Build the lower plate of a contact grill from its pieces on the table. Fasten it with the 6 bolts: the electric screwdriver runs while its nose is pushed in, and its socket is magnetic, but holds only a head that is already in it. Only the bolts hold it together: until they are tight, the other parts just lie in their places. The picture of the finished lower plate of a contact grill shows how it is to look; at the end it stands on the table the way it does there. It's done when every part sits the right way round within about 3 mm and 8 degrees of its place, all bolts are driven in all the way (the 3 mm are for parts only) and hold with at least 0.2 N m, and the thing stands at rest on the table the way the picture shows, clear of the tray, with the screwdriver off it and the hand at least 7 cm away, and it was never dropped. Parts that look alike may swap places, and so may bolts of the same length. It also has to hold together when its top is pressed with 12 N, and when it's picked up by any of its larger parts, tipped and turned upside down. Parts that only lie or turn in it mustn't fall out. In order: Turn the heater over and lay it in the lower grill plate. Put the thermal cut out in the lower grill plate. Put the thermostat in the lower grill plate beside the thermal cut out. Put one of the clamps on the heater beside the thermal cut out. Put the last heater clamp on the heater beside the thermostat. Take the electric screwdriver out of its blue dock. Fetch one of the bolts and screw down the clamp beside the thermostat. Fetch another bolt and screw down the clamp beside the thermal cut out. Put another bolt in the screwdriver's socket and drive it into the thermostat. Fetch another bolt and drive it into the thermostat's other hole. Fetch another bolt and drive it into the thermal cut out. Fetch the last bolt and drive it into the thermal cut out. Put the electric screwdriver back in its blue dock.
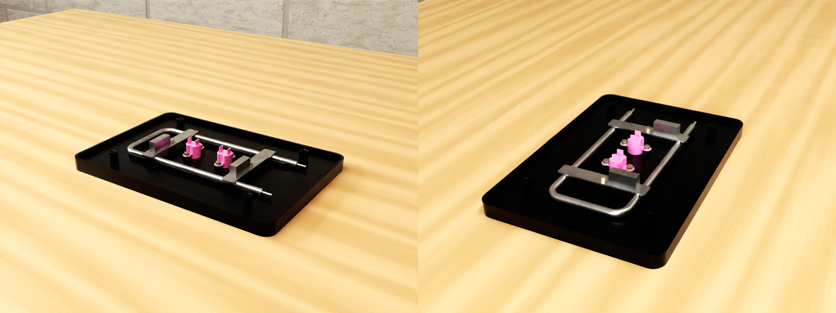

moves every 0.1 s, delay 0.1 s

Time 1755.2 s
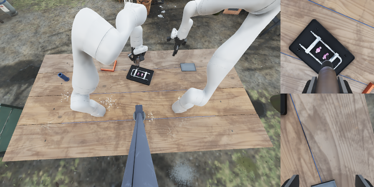C569 R573661409498600500528500596085e596540344 L490648373500600500409499459034e471544300

hold
hold
hold
hold
hold
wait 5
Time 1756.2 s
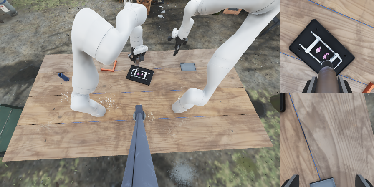C569 R575661410499600500528500596086e596541345 L490648373500600500409499459034e471544300

hold
hold
hold
hold
hold
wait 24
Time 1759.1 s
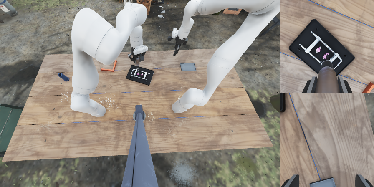C569 R575661410499600500528500596086e596541345 L490648373500600500409499459034e471544300

hold
hold
hold
hold
hold
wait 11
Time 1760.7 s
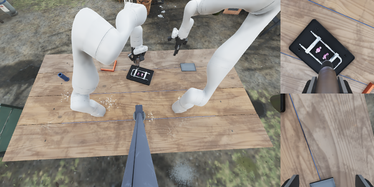C569 R575661410499600500528500596086e596541345 L490648373500600500409499459034e471544300

hold
hold
hold
hold
hold
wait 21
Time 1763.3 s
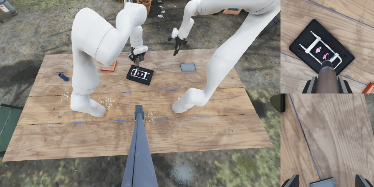C569 R575661410499600500528500596086e596541345 L490648373500600500409499459034e471544300

hold
hold
hold
hold
hold
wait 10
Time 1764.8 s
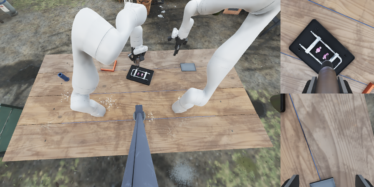C569 R575661410499600500528500596086e596541345 L490648373500600500409499459034e471544300

hold
hold
hold
hold
hold
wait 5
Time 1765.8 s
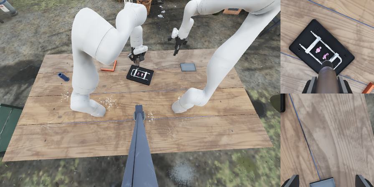C569 R575661410499600500528500596086e596541345 L490648373500600500409499459034e471544300

hold
hold
hold
hold
hold
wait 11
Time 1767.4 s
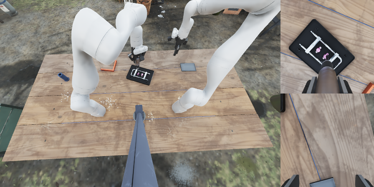C569 R575661410499600500528500596086e596541345 L490648373500600500409499459034e471544300

hold
hold
hold
hold
hold
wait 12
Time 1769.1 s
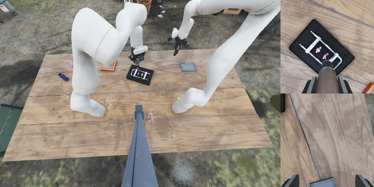C569 R575661410499600500528500596086e596541345 L490648373500600500409499459034e471544300

hold
hold
L500501500
L500503500
L500505500
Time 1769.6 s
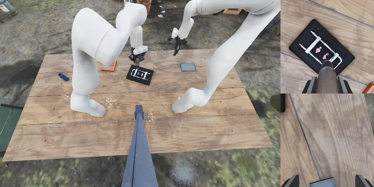C569 R575661410499600500528500596086e596541345 L490648373500600500409500459034e471544300

L500505500
L499505500
L499505499
L500505499
L501505500
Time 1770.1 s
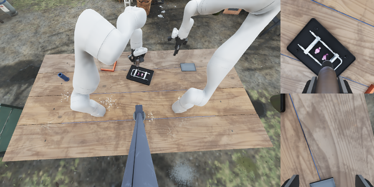C569 R575661410499600500528500596086e596541345 L490652373500600500409499459034e472545301

L501503500
L500501500
L500500500
hold
hold
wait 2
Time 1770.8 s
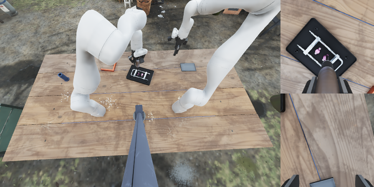C569 R575661410499600500528500596086e596541345 L490653373500600500409499459034e473545301

Le495497503
hold
hold
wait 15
L500501500
L500503500
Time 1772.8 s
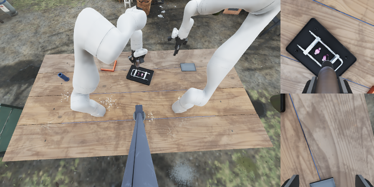C569 R575661410499600500528500596086e596541345 L490653373500600500409499459034e472545302

L500504500
L499503500
hold
L499501500
L499501500
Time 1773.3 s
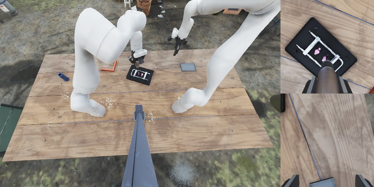C569 R575661410499600500528500596086e596541345 L490655373500600500409500459034e472545302

L499500501
L498500501
hold
hold
hold
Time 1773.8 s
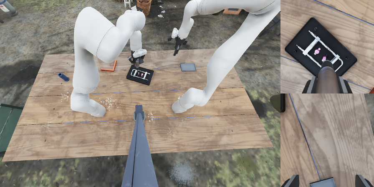C569 R575661410499600500528500596086e596541345 L490655373500600499409500459034e472545303

hold
hold
Le498499501
hold
hold
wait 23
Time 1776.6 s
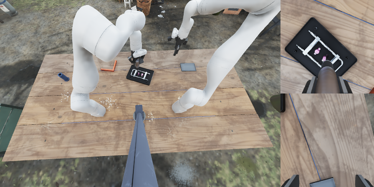C569 R575661410499600500528500596086e596541345 L490655373500600499409500459034e471544303

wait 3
L500501500
L501501499
L501503499
L501504499
L501506500
hold
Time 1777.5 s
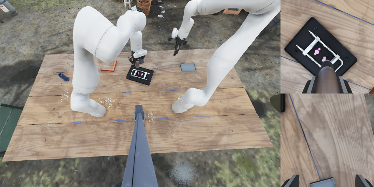C569 R575661410499600500528500596086e596541345 L490655373500600500409500459034e471544303

L500505500
hold
hold
hold
L501504499
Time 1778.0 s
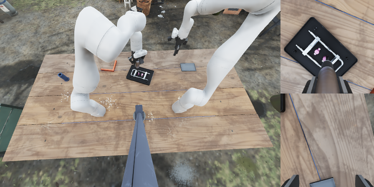C569 R575661410499600500528500596086e596541345 L490656373500600499409499459034e472545303

hold
L501505499
L500505500
hold
hold
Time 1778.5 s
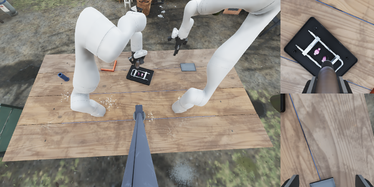C569 R575661410499600500528500596086e596541345 L490656373499600499409499459034e472545303

hold
hold
hold
L500505499
hold
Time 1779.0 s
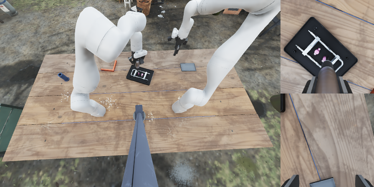C569 R575661410499600500528500596086e596541345 L490656373500600499409499459034e472545303

hold
hold
hold
L501505500
hold
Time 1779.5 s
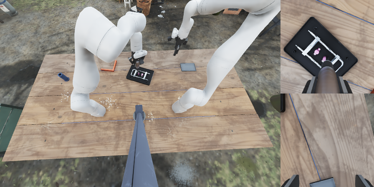C569 R575661410499600500528500596086e596541345 L490656373500600500409500459034e472545303

hold
hold
hold
hold
L501505499
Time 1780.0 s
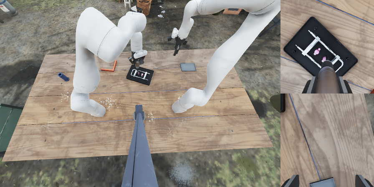C569 R575661410499600500528500596086e596541345 L490657373500600499409499458034e472545304

hold
hold
hold
hold
hold
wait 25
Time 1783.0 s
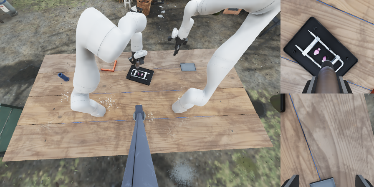C569 R575661410499600500528500596086e596541345 L490657373499600499409499459034e472545303

hold
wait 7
L500502499
L500495500
L496486500
L486478500
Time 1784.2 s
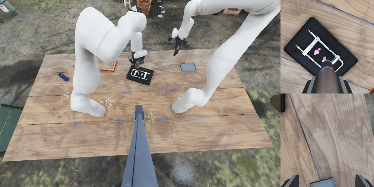C569 R575661410499600500528500596086e596541345 L490656373499600499409499459034e472545303

L472472500
L459478497
L449486495
L447489495
L447490496
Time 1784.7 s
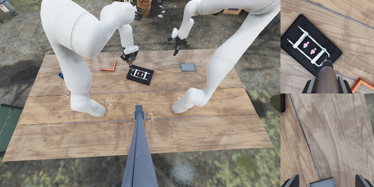C569 R575661410499600500528500596086e596541345 L473646372500600500409500459034e459537300

L446490497
L445491497
L446491495
L445491495
L446492495
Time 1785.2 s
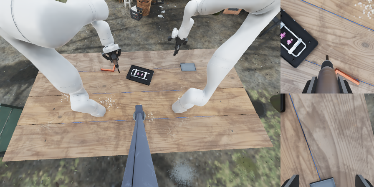C569 R575661410499600500528500596086e596541345 L445642370500600500409500459034e441529298

L447492496
L447492496
L446491498
L446492497
L446492498
